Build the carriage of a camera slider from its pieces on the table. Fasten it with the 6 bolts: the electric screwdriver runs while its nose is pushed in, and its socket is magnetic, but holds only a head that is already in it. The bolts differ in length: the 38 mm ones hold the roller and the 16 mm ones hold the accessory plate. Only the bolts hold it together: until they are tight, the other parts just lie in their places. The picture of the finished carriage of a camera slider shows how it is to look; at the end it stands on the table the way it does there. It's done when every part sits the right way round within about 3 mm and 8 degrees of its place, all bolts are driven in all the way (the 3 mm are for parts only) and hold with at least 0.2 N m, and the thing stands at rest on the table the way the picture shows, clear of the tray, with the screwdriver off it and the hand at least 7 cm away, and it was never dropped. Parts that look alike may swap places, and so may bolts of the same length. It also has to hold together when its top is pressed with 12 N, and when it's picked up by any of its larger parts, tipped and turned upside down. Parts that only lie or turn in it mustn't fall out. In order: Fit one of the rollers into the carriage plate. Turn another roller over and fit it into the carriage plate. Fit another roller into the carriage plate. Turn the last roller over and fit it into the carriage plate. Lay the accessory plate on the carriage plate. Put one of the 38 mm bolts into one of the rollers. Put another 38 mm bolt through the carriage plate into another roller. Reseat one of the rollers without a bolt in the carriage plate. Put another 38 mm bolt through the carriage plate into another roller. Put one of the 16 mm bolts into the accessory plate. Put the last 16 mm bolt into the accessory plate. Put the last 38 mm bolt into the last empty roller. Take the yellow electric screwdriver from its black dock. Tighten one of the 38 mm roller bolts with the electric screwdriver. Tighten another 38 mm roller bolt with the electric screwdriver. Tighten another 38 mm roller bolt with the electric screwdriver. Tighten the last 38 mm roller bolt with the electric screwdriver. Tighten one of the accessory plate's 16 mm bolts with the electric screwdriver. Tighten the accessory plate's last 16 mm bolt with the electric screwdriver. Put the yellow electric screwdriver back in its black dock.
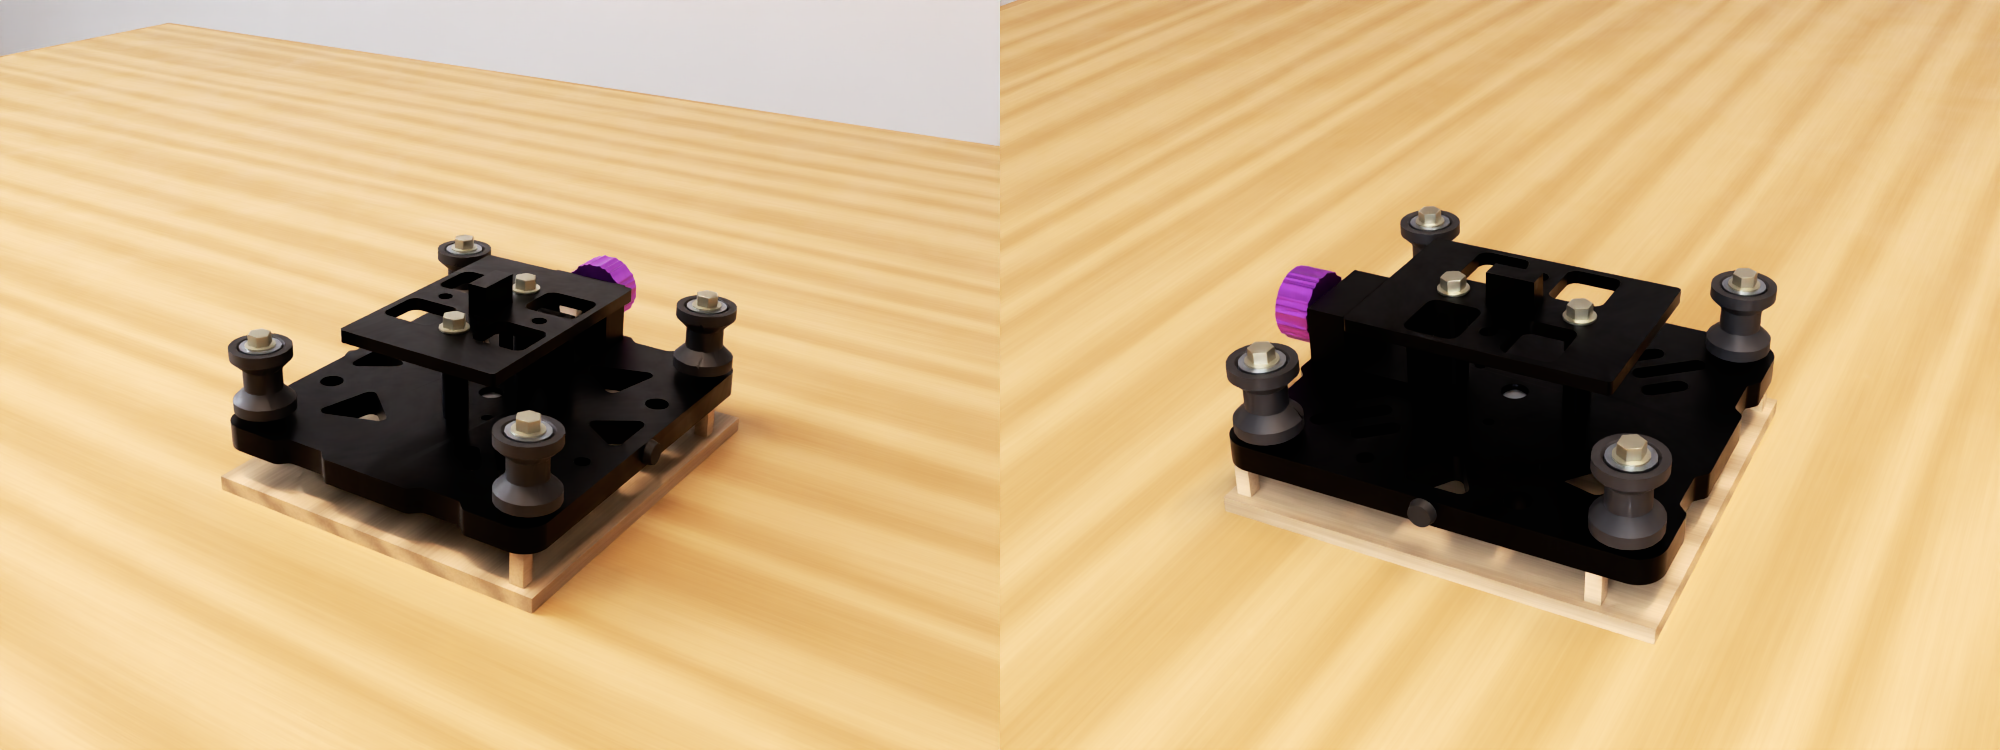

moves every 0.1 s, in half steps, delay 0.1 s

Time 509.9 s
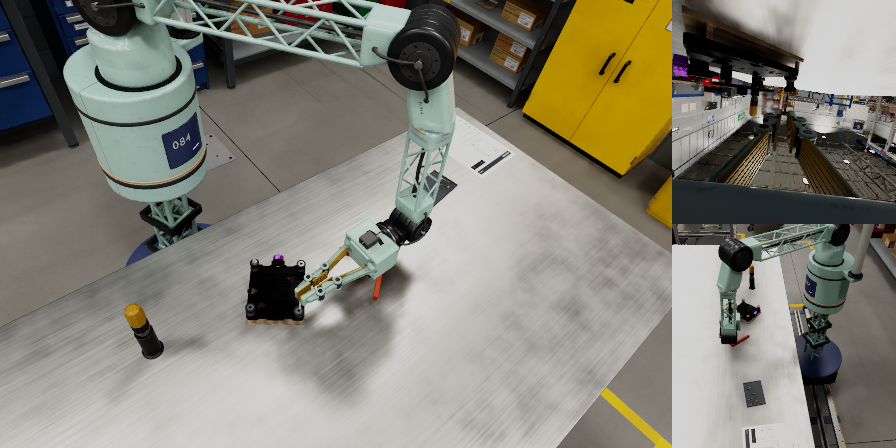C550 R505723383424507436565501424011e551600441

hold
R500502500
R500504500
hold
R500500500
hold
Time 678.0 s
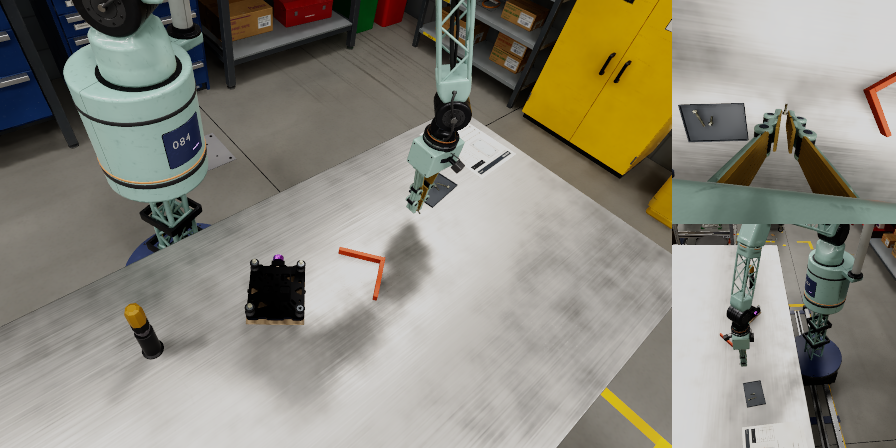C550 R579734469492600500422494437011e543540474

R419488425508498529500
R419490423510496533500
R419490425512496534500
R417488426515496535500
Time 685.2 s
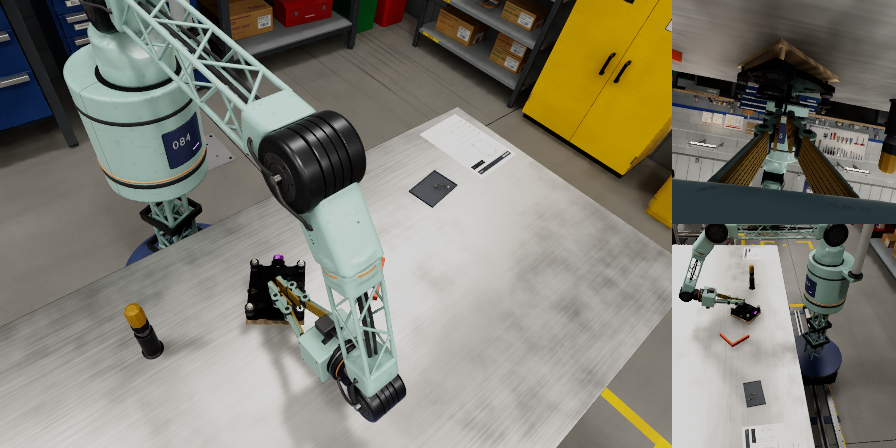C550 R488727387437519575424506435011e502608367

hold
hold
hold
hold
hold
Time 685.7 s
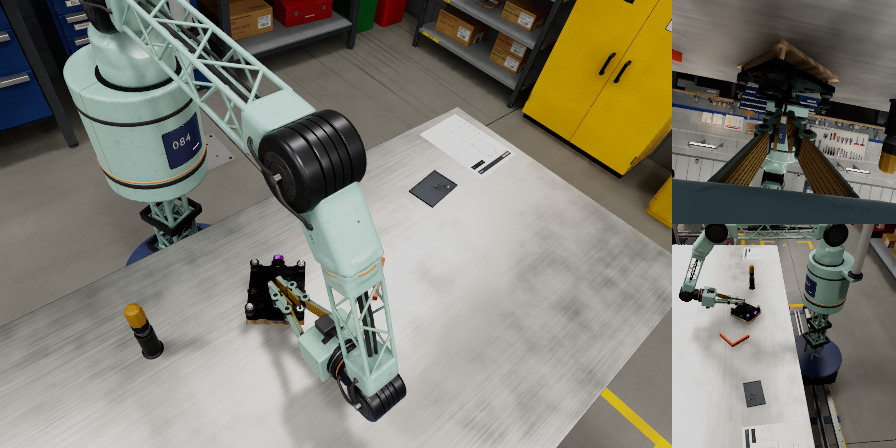C550 R488727387437519575424506435011e502607367

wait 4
R500498500
R498496501
R497496499
hold
hold
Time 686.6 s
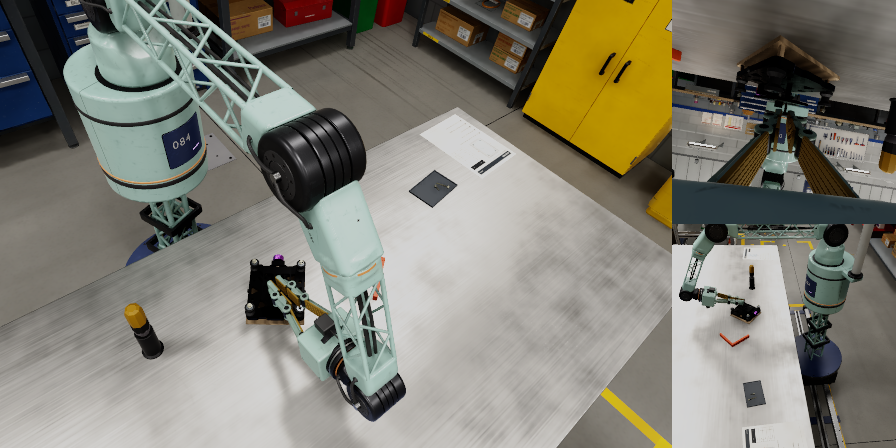C550 R487727387437520575424506435011e502606367

R500502500
hold
hold
R500502500
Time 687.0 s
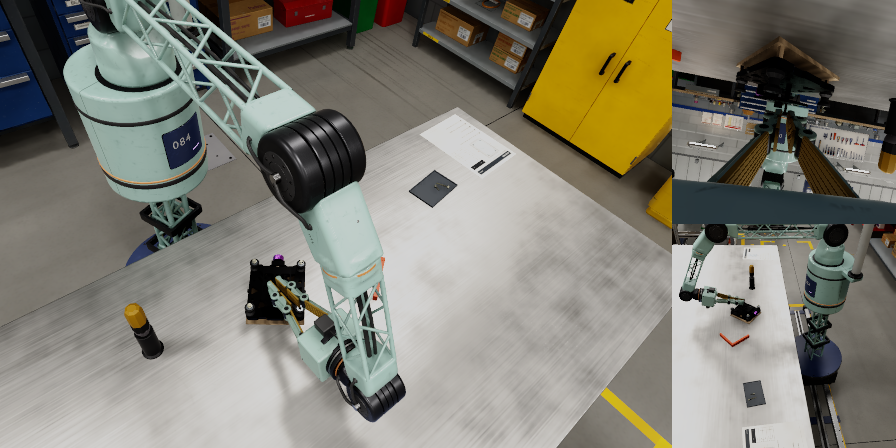C550 R487727387437519575424506435011e502607366

hold
hold
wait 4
R500502500
hold
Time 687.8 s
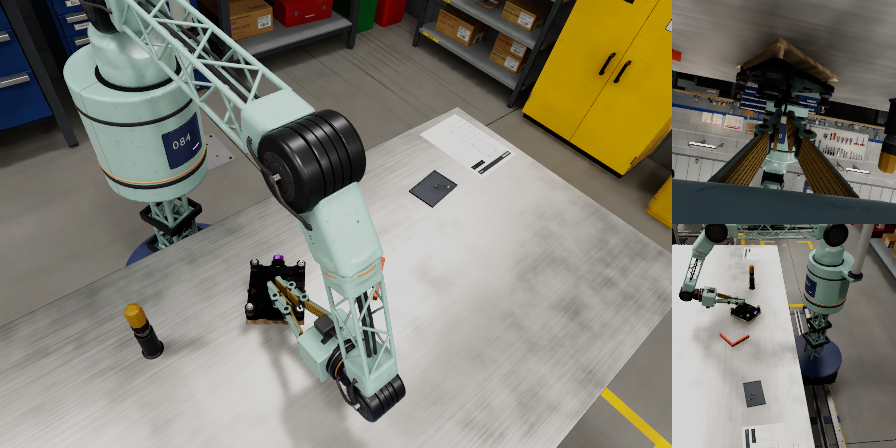C550 R487727387437520575424506435011e502607366

R498502501
R498504501
hold
R500500500
hold
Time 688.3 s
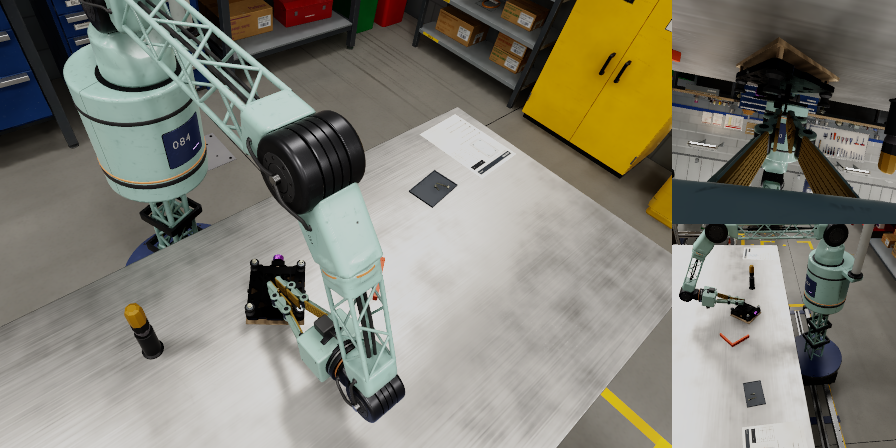C550 R487727387437519575424506435011e501607366

hold
hold
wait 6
R501498502
R501496502
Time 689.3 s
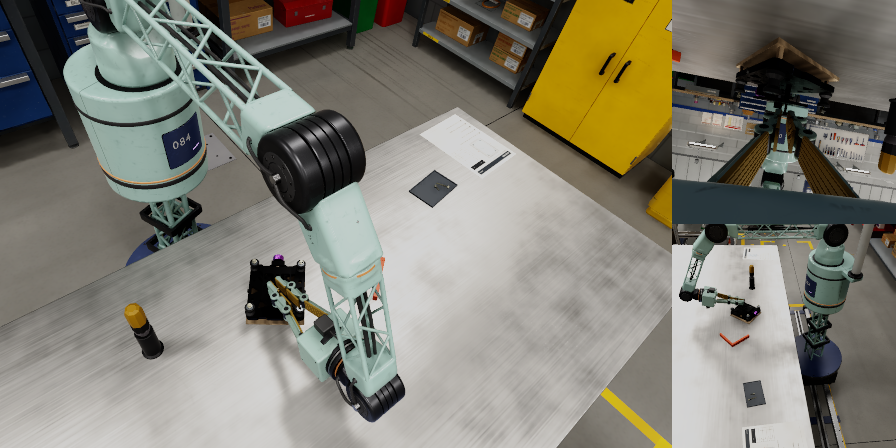C550 R487727387437519575424506435011e502607366

R501496502
hold
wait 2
R500502500
hold
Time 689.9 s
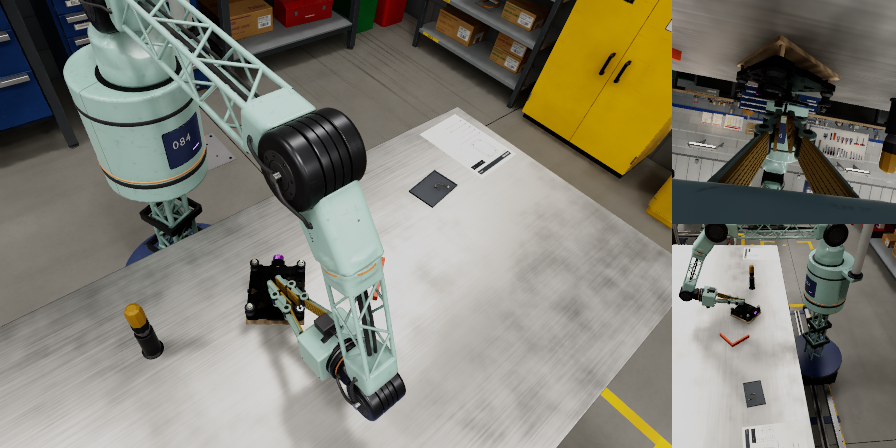C550 R487727387437519575424506435011e502606367

hold
R500502500
hold
hold
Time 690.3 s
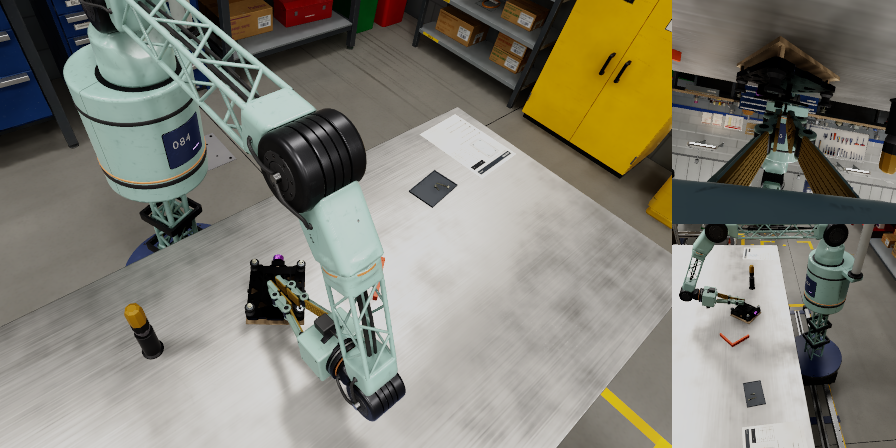C550 R487727387437520575424506435011e502607367

hold
hold
R500502500
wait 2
R500502500
hold
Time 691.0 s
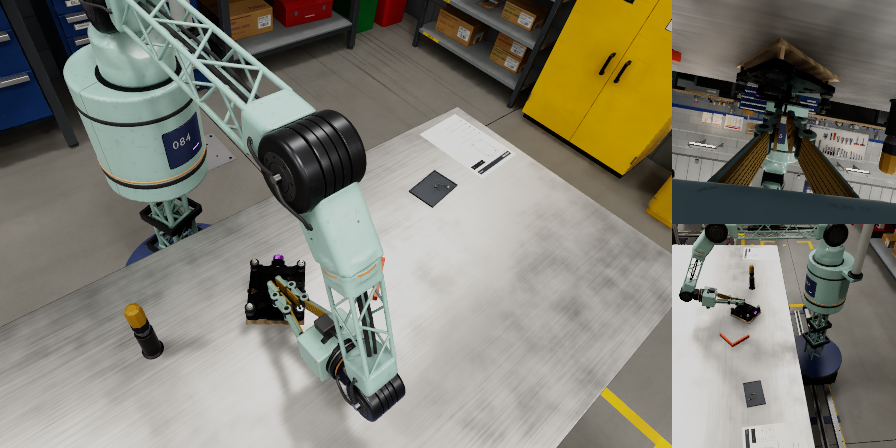C550 R487727387437519575424506435011e502607367

R500504500
hold
R500502500
R500502500
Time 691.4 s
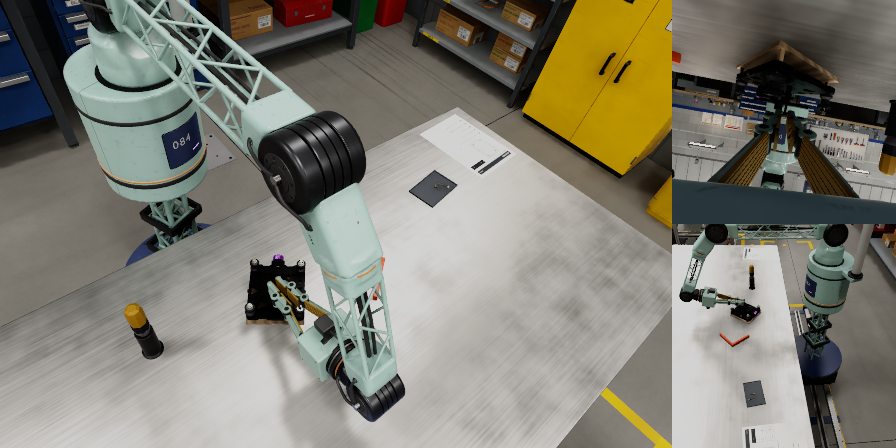C550 R487728387437519575424506435011e502608367

hold
hold
hold
R498502501
hold
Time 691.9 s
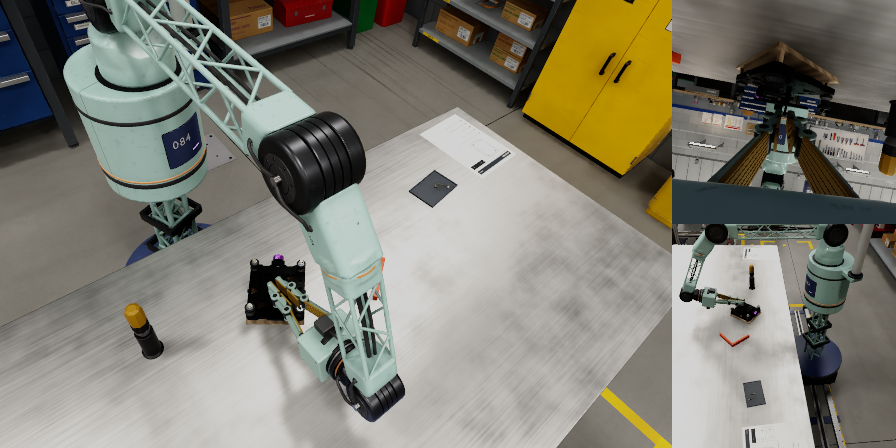C550 R488728387437519575424506435011e502608367

hold
R500502500
hold
R502504499
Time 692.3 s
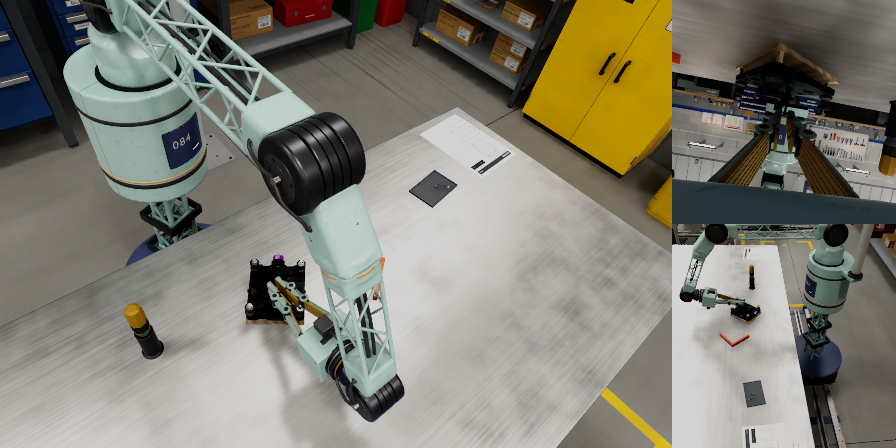C550 R487729387437520575424506435011e502608367

R502504499
R500504500
R500504500
hold
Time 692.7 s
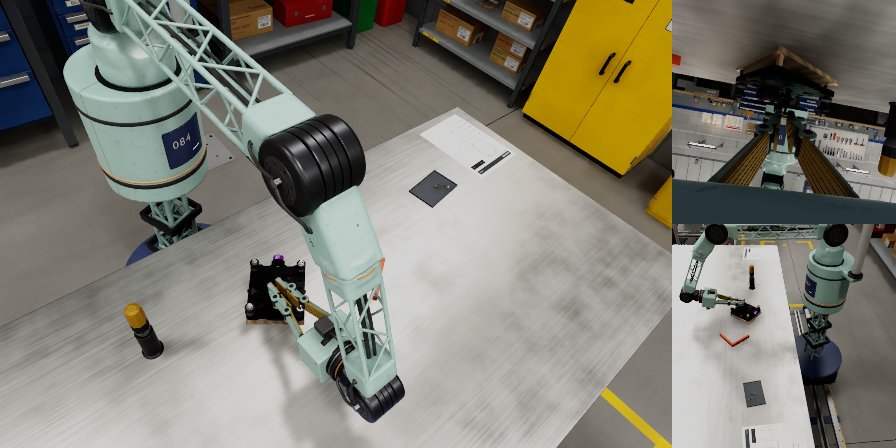C550 R488729387437519575424506435011e502609367

hold
hold
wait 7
R502502499500500500514
R502502499500500500508
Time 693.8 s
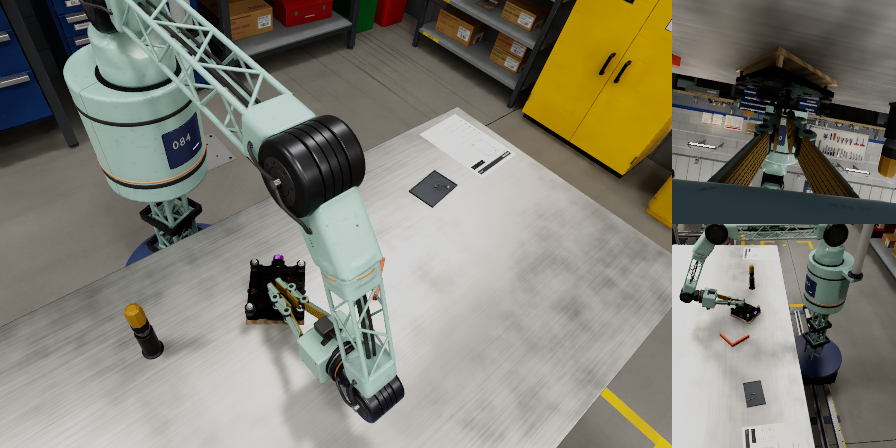C550 R488730387437519575424506435011e502609367

hold
R500500500
hold
R502496495
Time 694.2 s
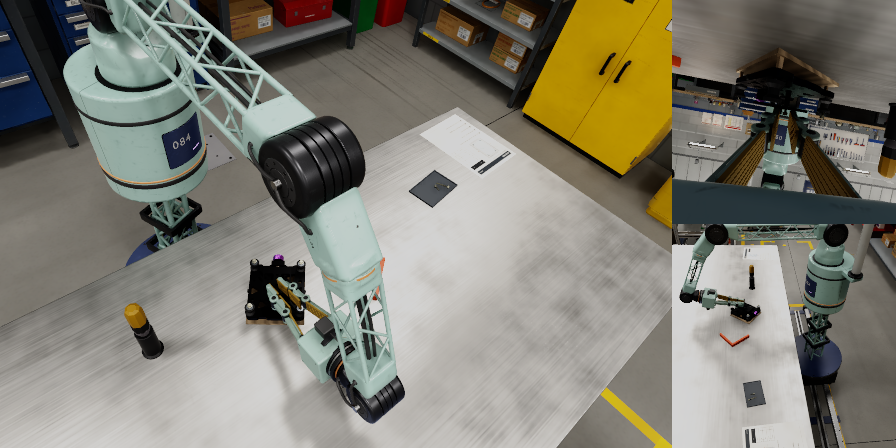C550 R488730387437519575424506435019e502610367

R507488489
R513482483
R518476479
R515480484
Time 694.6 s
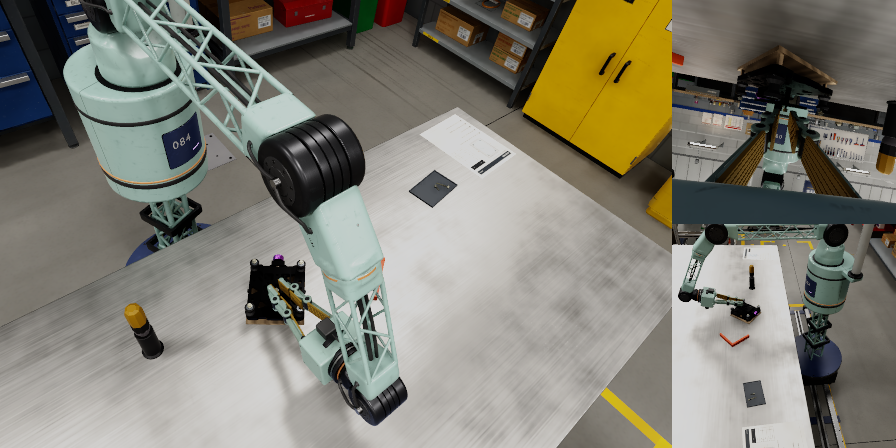C550 R489728385437520575424506435019e502609366

hold
hold
R500500500
hold
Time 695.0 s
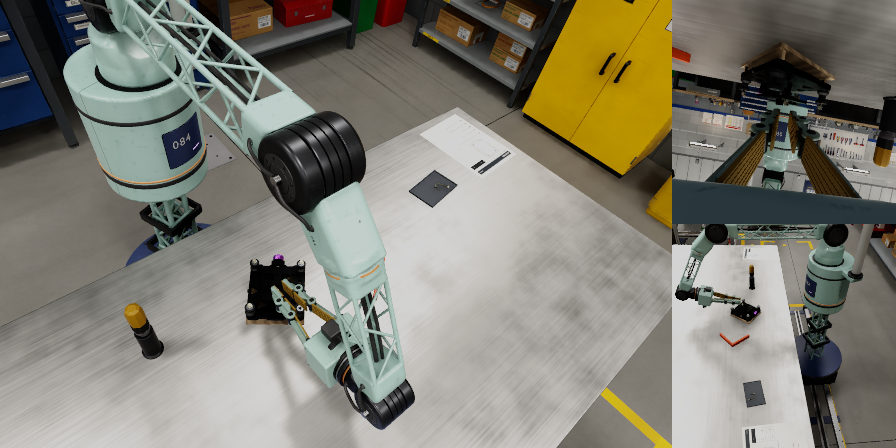C550 R491725383437520575424506435019e502608367

hold
hold
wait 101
R500496500
R501482502
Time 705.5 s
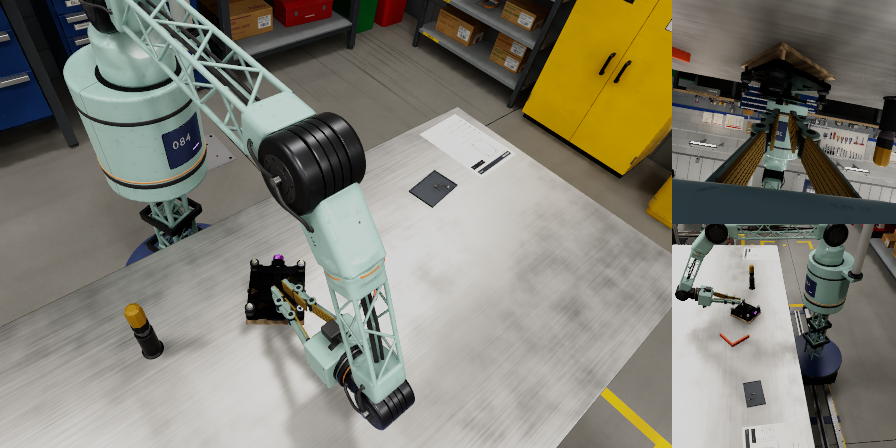C550 R491725383437519575424506435019e502608367

R514474514497498499525
R538480539493492498500
R559490563487486500500
R571498578481482501500
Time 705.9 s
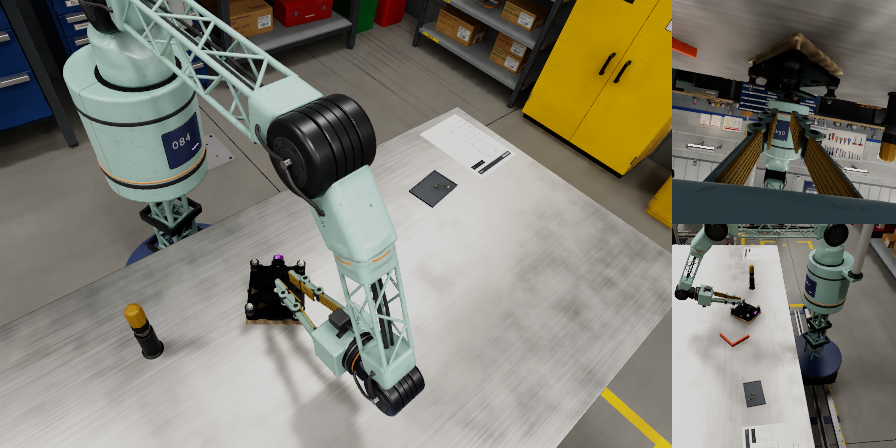C550 R496721388435522573426504432034e505602370

R573500582477482496500
R571502583474484493500
R570504581471488491500
R571506583471490489500
